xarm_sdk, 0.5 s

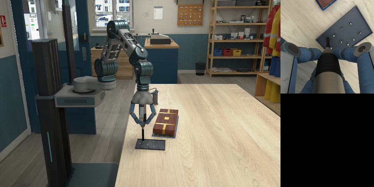R 426 -375 882, -5 -6 -100, -3 -100 6, 25, tips 0 -27 156, 29 0 157, 0 17 157, -16 0 157. Base. Camera 430 -1495 1374, -1 95 -30, 100 1 -1
arm.set_servo_cartesian([425.6, -375.5, 882.2, 176.6, 2.8, -1.9])
arm.set_gripper_position(135)
arm.move_thumb(0.0, -27.2, 156.1)
arm.move_index(29.5, 0.0, 157.0)
arm.move_middle(0.0, 17.3, 157.0)
arm.move_ring(-16.2, 0.0, 157.0)
base.move(0.0, 0.0, 0.0)

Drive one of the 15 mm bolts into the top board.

arm.set_servo_cartesian([428.5, -377.9, 881.8, 176.6, 2.8, 19.2])
arm.set_gripper_position(57)
arm.move_thumb(0.0, -0.1, 140.9)
arm.move_index(-17.5, -1.0, 122.0)
arm.move_middle(0.0, -20.7, 128.0)
arm.move_ring(17.8, -1.0, 133.0)
